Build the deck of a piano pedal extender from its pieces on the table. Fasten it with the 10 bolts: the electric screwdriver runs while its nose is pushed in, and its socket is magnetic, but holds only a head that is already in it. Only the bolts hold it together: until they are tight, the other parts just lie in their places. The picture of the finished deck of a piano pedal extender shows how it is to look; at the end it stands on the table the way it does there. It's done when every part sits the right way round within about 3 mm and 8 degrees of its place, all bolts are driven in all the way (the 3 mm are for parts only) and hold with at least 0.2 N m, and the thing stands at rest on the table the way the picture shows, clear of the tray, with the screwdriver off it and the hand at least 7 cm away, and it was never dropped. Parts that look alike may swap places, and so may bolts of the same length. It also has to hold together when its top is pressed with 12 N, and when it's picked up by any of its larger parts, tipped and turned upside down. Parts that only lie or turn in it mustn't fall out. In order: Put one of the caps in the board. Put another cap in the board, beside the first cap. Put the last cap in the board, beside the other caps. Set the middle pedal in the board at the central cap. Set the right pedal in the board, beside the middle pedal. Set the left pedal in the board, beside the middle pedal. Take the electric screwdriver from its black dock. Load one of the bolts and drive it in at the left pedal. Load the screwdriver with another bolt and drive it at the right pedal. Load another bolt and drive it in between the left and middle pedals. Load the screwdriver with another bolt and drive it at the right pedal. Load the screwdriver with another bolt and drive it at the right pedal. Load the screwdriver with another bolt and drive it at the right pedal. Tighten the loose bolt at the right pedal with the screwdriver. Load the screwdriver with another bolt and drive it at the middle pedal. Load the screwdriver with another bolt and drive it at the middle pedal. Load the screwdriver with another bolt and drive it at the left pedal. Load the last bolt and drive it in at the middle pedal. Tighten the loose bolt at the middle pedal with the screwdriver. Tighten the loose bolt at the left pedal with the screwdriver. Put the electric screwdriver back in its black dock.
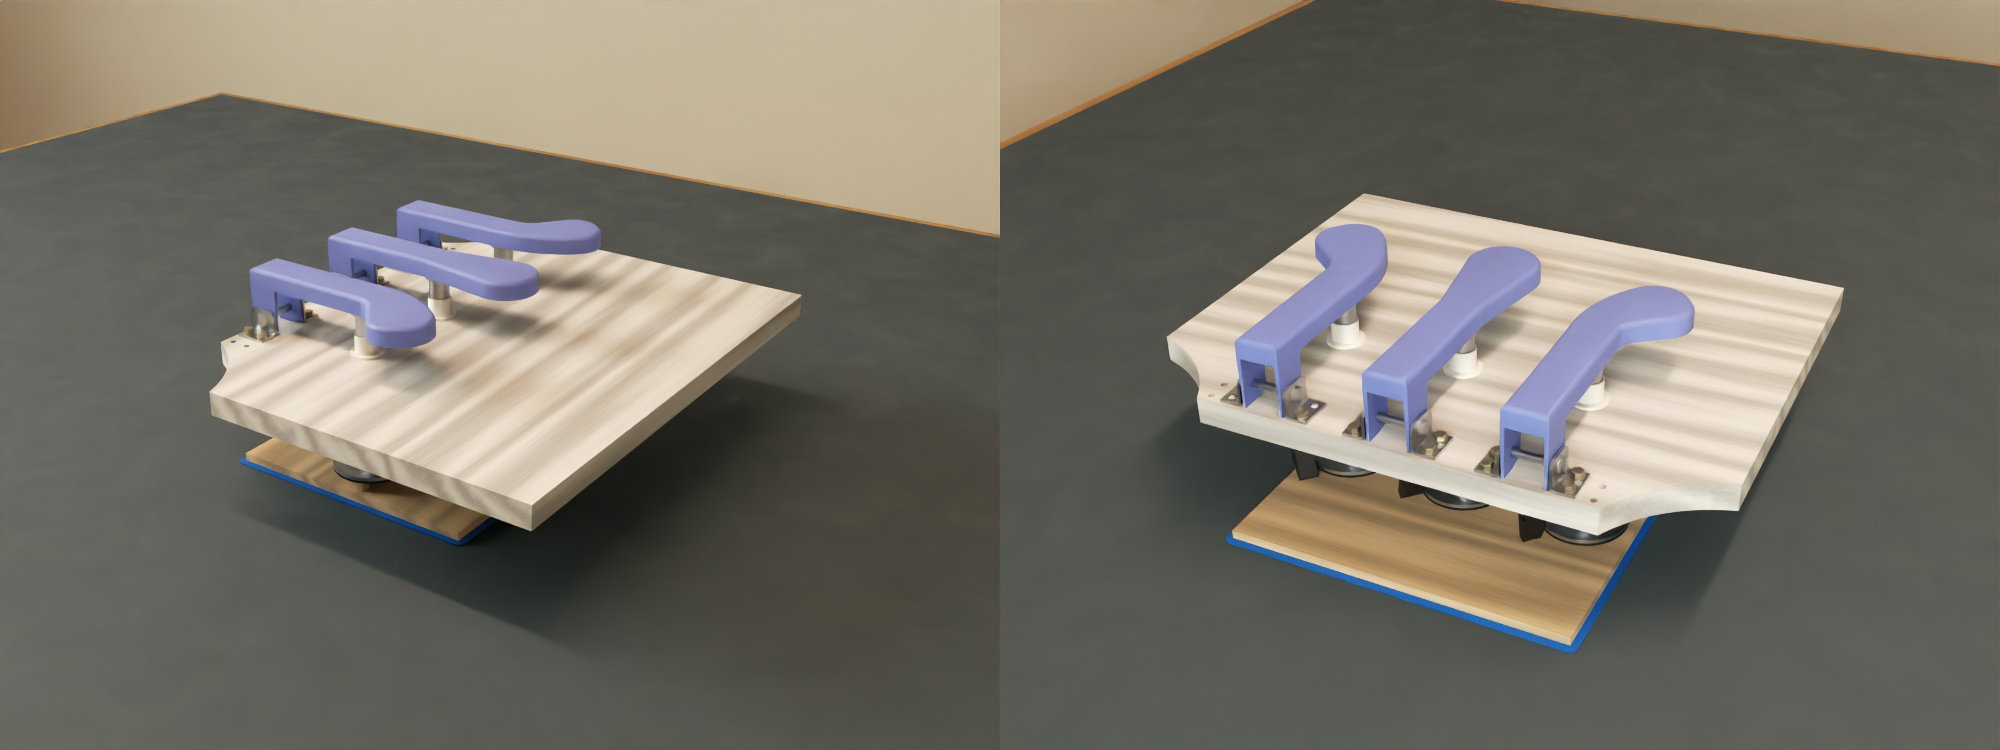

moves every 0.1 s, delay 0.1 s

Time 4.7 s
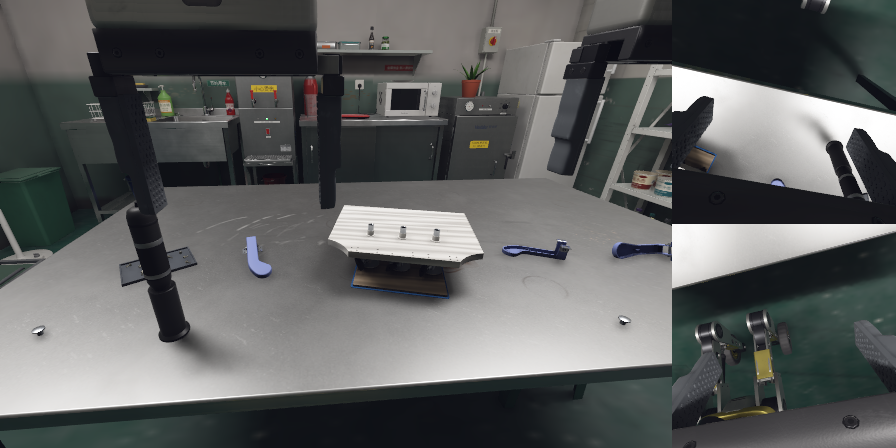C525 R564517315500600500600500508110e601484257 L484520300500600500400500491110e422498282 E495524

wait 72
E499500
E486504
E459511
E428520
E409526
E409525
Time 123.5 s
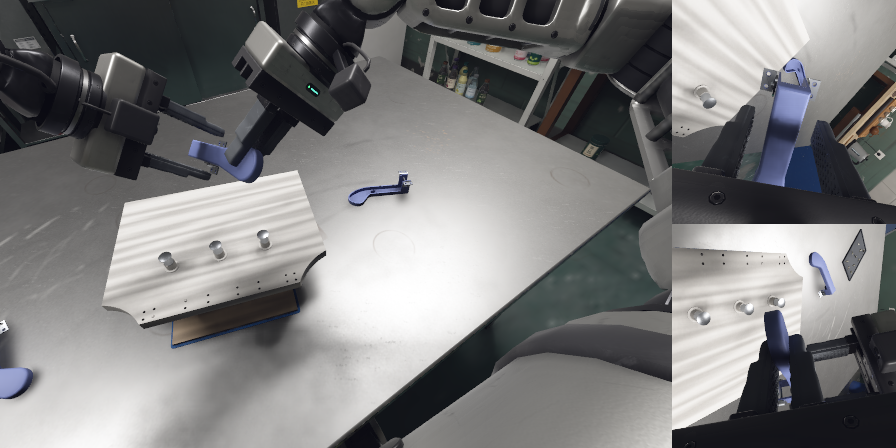C548 R472553320434570472444429457010e580524325 L460559332557570543532433567048e391514247 E472548

L500500500500500500470
hold
hold
hold
hold
hold
hold
hold
hold
hold
hold
hold
R500500500
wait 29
R500500500500500500522
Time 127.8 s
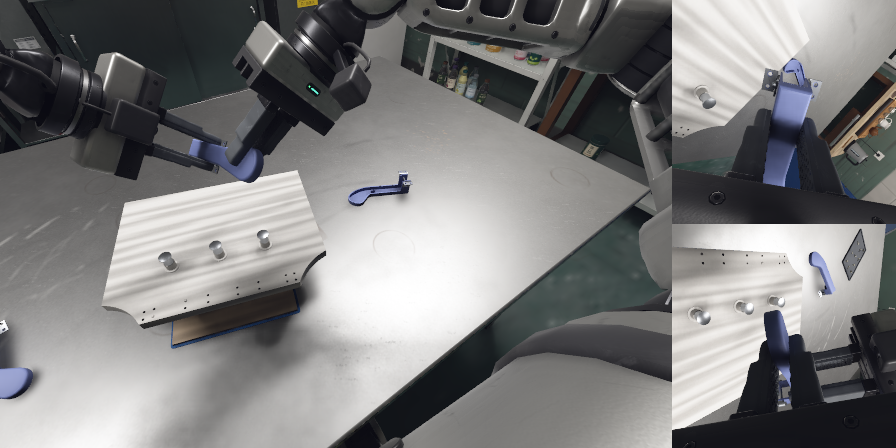C548 R472553320434569472444429457010e580524325 L460558332556570543532433567022e391514247 E472548

hold
hold
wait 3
R502498501
R507493503e506495496
R514487506 L499501499e499499499
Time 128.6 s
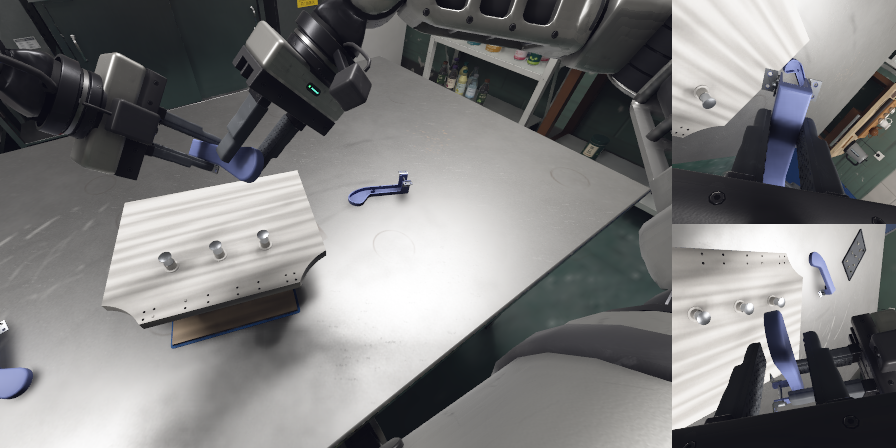C548 R473553320434569472444429457032e580524325 L460559332556570543532433567022e391514247 E472548

R522481510500501499500e516495492 L494505497501501500500
R527481514498504497516 L490508495502503502500
R528498519493510492500 L492508494505509506500
R526512524490516487500 L497501494508516511500
R524526527487521483500 L501497493511521516500
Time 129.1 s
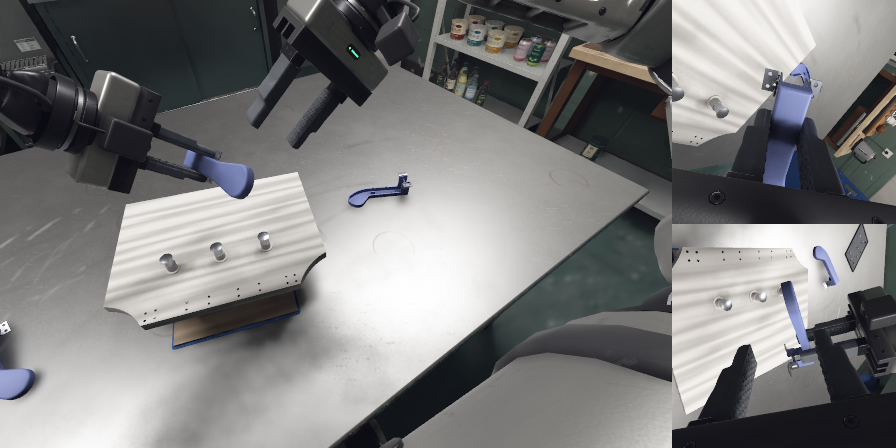C548 R484547326435572474438431464048e588523321 L457562330556571543539432562022e390516246 E472548

R523532529486525481500 L501496492513525519500
R524536530487527480500 L502496492514527519500
R524535530488528480500e497498501 L502496492514528519500
R524536529489529481500 L502497492513529519500e504495503
R524534529491530482500 L501497492512529518500
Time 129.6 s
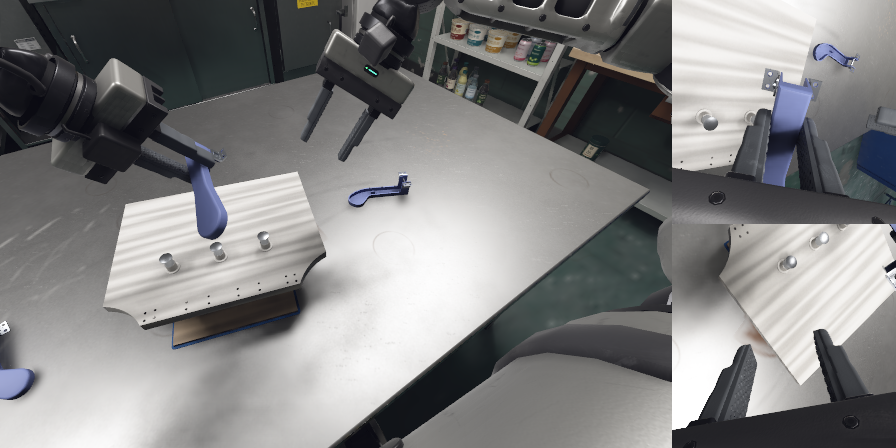C548 R497563341452586481412454514048e588523321 L458560326549579536580442519022e391514247 E472548

R524534528492531482500 L501497492511530517500
R524535528493531482500 L501500491511531517500
R523534528495532483500 L501500492510531516500
R523534528497533484500 L501501492510531516500
R524534528499533485500 L501502492509532516500
